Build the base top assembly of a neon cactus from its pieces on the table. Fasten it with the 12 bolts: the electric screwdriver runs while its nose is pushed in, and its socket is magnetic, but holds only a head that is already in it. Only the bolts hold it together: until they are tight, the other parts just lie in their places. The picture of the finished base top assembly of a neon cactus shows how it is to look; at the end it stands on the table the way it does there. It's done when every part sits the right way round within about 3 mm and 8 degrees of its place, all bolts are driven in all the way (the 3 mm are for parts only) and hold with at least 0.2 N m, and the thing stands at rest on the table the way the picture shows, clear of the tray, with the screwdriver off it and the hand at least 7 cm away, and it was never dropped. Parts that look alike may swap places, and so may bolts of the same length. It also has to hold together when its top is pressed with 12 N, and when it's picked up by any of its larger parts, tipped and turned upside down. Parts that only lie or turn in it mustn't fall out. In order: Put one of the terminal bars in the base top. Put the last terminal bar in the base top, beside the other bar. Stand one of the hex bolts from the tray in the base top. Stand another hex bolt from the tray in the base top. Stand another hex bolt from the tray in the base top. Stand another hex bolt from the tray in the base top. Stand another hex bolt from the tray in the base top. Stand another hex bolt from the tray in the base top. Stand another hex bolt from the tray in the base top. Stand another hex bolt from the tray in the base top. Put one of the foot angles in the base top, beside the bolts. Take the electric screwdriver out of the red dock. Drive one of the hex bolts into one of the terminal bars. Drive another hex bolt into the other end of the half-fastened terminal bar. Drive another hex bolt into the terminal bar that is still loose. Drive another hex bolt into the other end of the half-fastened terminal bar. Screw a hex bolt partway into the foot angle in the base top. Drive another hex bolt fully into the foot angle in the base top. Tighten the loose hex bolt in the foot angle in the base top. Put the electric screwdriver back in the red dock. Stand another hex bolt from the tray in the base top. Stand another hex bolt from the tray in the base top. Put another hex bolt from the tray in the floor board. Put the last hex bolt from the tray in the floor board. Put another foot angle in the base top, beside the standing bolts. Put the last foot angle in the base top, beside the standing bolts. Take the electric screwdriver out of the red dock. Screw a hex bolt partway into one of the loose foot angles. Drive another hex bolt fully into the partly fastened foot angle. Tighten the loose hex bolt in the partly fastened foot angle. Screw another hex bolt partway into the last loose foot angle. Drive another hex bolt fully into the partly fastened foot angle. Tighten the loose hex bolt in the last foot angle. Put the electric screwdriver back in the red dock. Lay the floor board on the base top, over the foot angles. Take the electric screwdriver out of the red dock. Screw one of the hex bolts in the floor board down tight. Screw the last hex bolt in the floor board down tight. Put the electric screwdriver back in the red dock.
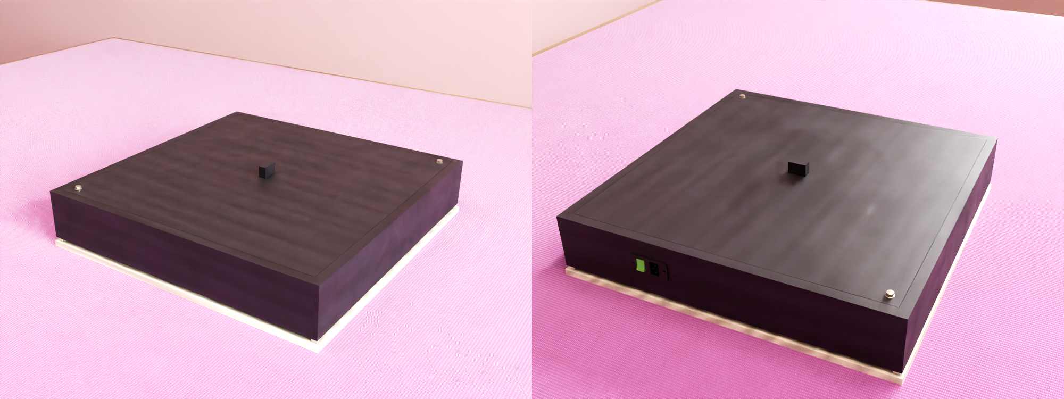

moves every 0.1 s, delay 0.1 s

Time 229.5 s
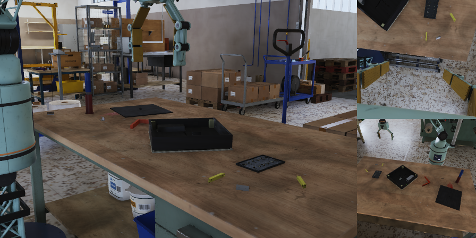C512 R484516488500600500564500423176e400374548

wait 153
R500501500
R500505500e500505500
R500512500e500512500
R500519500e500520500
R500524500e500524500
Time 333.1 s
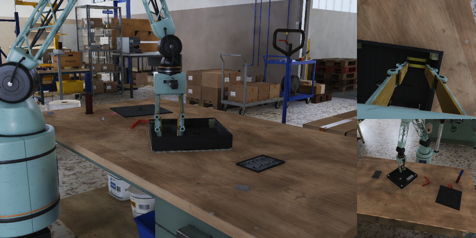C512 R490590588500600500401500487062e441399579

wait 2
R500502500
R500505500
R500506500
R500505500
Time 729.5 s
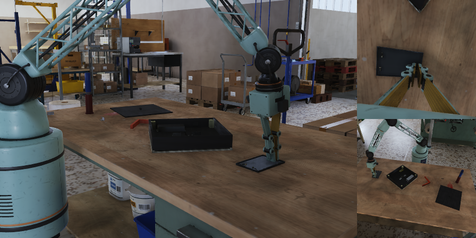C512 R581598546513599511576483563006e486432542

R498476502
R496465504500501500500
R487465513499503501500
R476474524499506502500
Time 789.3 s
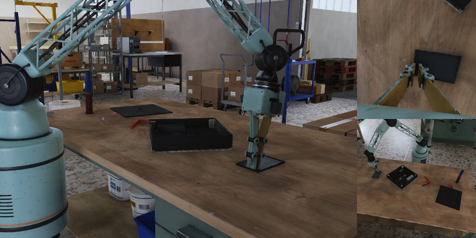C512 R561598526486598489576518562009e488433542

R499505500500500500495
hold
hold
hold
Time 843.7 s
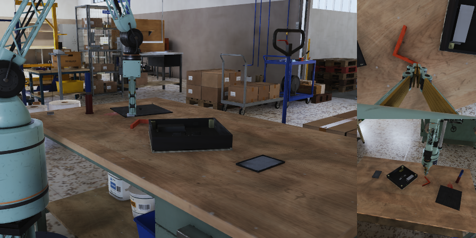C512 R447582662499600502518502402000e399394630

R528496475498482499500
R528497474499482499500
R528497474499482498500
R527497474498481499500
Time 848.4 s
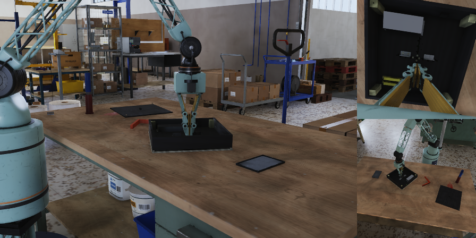C512 R510592603499600500599501513000e437414597

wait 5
R500501501
hold
R500501500
hold
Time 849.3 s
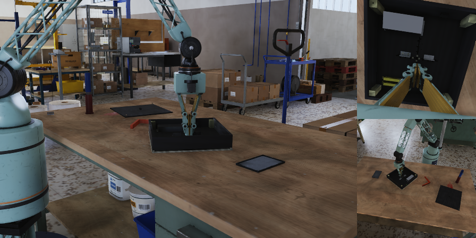C512 R510592604499600500599501513000e438414597

hold
hold
hold
hold
hold
R500501500
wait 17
R500501500500500500514
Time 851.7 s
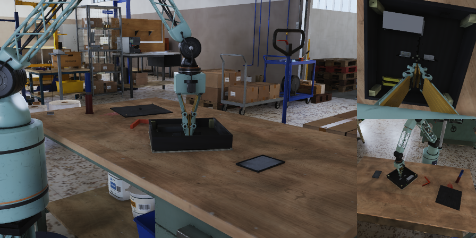C512 R510592604499600500599500513000e438414597

R500501500500500500503
hold
hold
hold
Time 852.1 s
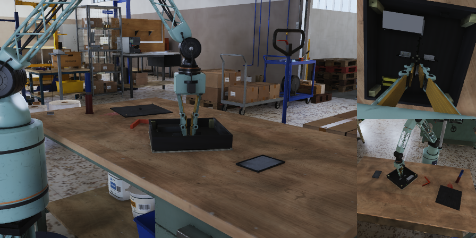C512 R510592604499600500599501513008e438415597

hold
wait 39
R500496500
R500490501
R500482500
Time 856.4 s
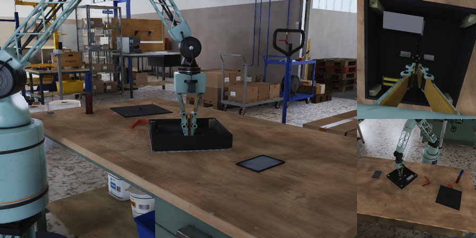C512 R510590604500600500599500513008e436413597

R500475500500500500538
R493469505
R483466514
R472475522499499501500
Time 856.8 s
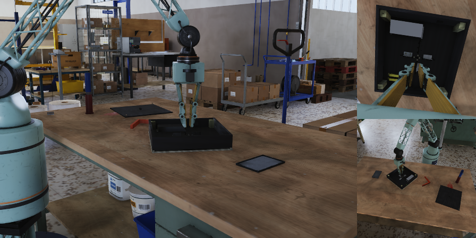C512 R506578606500600500599500513031e427406598

R463489527499498501500
R458500531500498501500
R457503532
R457503532501498502500
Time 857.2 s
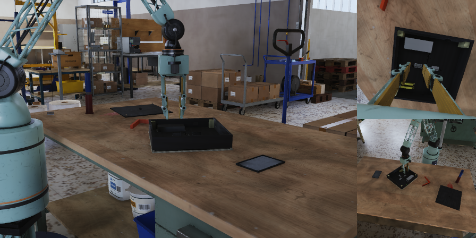C512 R489575619501600499599499515046e416399605

R458503531501498502500
R457502531501498502500
R457503533
R457503533501498502500
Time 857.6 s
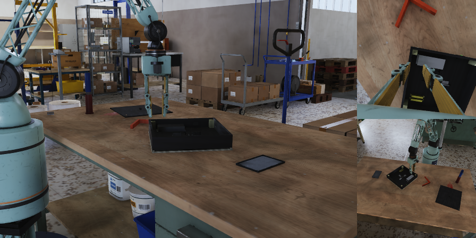C512 R471576633501600499598499517046e406394613

R457503534
R457503533502498502500
R456503532
R456503531501498502500
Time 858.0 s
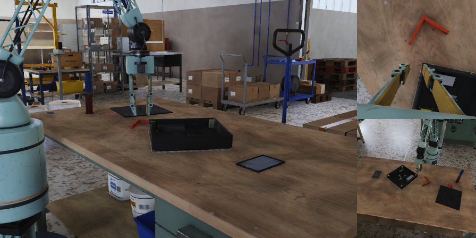C512 R452578647501600499598499520046e397392621

R455503532
R456504533502498502500
R456504534
R457502534502498502500
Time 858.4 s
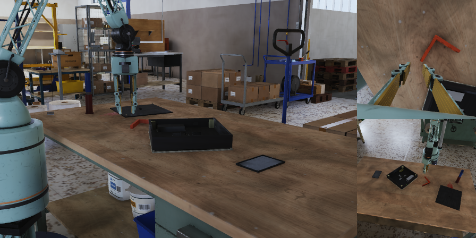C512 R433579661501600498598499522046e388390630

R457501534
R456501533502498503500
R456503532
R456504532502498503500
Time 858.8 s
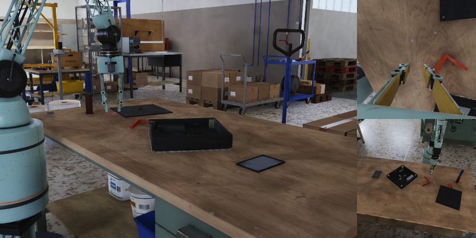C512 R415579675501600498597499525046e378389639

R455505532
R455505533501498502500
R456503533
R456503533502498503500
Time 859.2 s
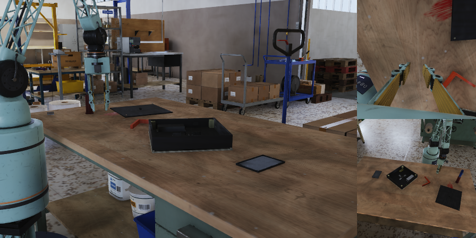C512 R396581689502600498596498527046e367389648

R457504531
R456505530502498503500
R455505531
R455505533501498503500
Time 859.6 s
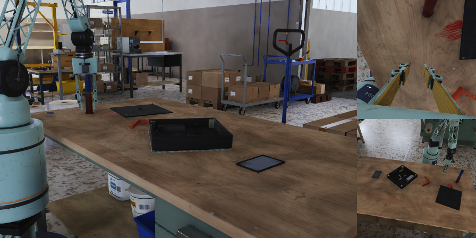C512 R377583702502600499596498529046e357391657

R456505534
R456503534502498503500
R457502534502498503500
R457503533
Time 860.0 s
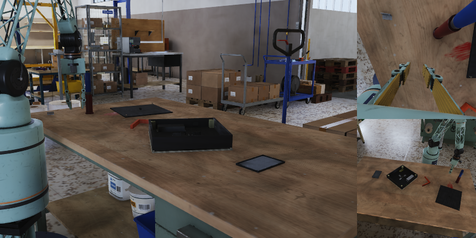C512 R358584716502600499595498532046e346394666

R456505533501498503500
R456505532
R458505532502498503500
R459504532
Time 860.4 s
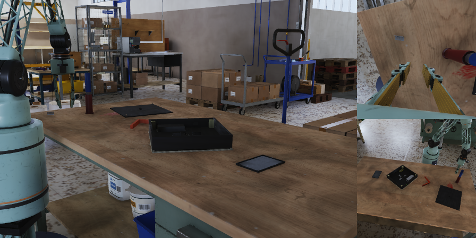C512 R340586730502600499594499534046e335398674

R458503533501498502500
R459503531501498502500
R462502528
R471502522
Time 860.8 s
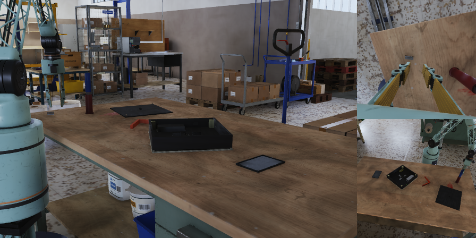C512 R323586743502600499593499536046e325402681

R481501516501499502500
R489500509
R493501505
R495501504
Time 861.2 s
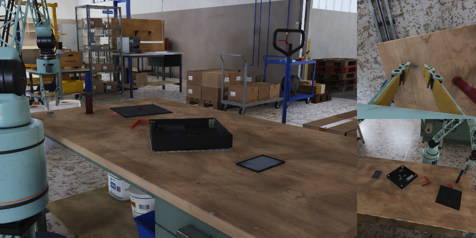C512 R317587747501600499593500536046e322404683

R495501504
R495500504501499501500
R496501504
R496500503
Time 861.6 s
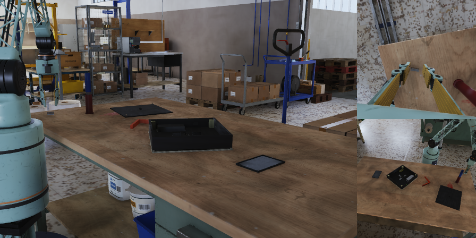C512 R315587749500600500593500537046e321404683

R495500503
R497499503
hold
R500500500
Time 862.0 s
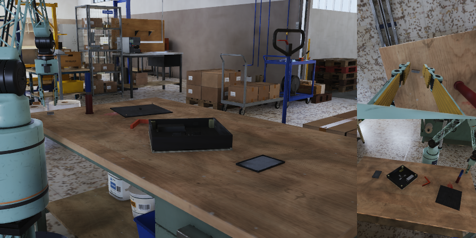C512 R314587750500600500593500537046e321405684

hold
hold
hold
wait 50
B495494500
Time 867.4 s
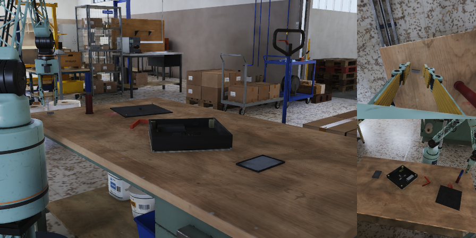C512 R314587750500600500593500537046e321404684

B486484500
B476472500
B470465500
B469465500
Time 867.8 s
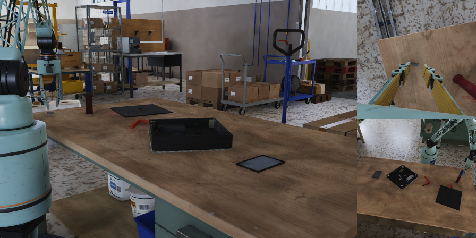C512 R323587740500600499593500537046e329405674

B475471500
B485482500
hold
hold
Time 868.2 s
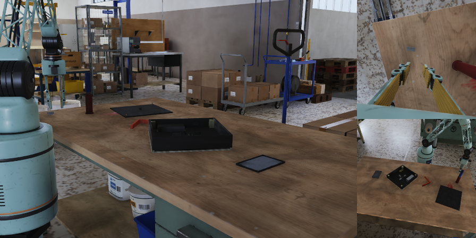C512 R330586730499600500593501537046e337404664

hold
hold
hold
hold
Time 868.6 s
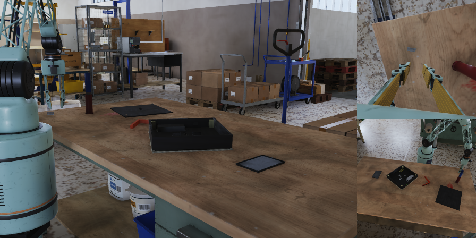C512 R330587731500600500593500537046e336404665

hold
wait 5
R498501501
R491504507503501501500
R483509513506501502500
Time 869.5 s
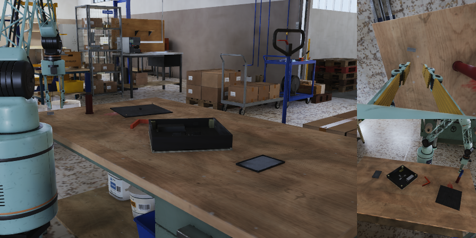C512 R328587732499600501593500537046e336405665

R478512517507501503500
R476513519508501503500
R481510515507501502500
R488506509505501502500
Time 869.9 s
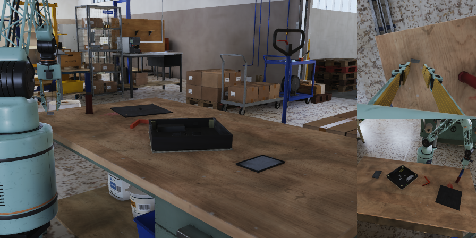C512 R319593739497599511594500535046e331408669

hold
hold
hold
hold
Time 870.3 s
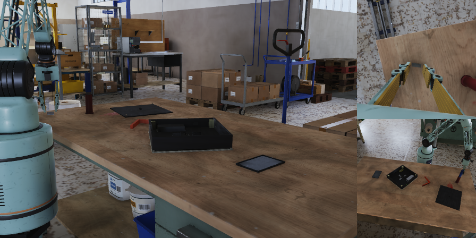C512 R318593740495599513594500535046e331408669

hold
hold
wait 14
R500502500
R500507500
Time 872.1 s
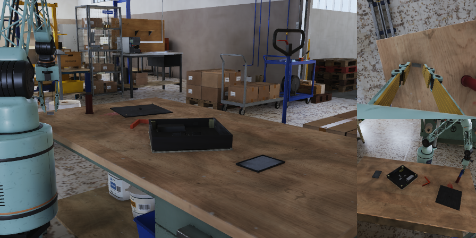C512 R318593740495599513594500535046e331408669

R499513501
R499512501
R499508500
hold
